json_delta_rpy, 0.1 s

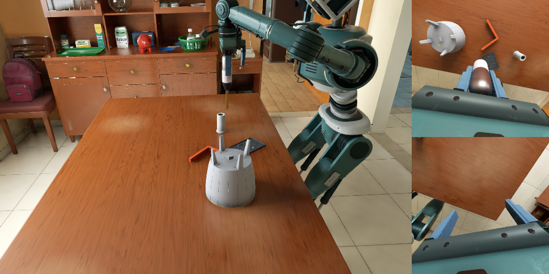R 387 -412 266, 0 0 -100, 60 -80 0, 108. L 488 189 394, -1 1 -100, 0 -100 -1, 36. Base. Camera 595 1277 716, -2 -88 -48, -100 3 -3

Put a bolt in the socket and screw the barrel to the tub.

{"left": {"grip": 0.00}, "base": {"forward": 0.0, "left": 12.0, "turn_left": 0.0}}
